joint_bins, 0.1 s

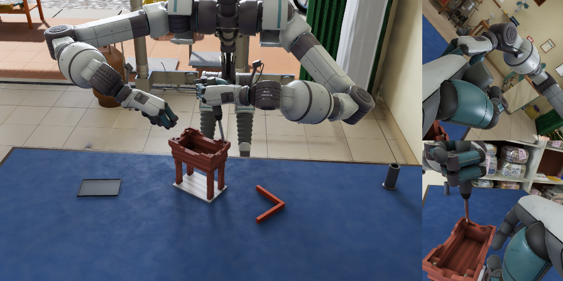R joints 105 65 -77 108 123 -55 -22, 636 -177 1038, -25 34 -91, 50 84 18, 2, tips 24 42 133, 27 74 135, 9 54 93. L joints 80 39 -50 112 126 -57 32, 530 -70 1137, -79 -58 -20, -60 80 6, 0, tips 47 -80 126, 30 -52 80, 7 -50 80. Torso joints 434. Base. Camera 1868 71 1803, -83 -7 -55, -8 100 0

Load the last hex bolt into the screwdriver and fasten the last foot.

128 128 128 128 128 128 128 4 128 128 128 128 128 128 128 128 128 128 128 128 128 128 128 128 0 128 128 128 128 128 128 128 128 128 128 128 128 128
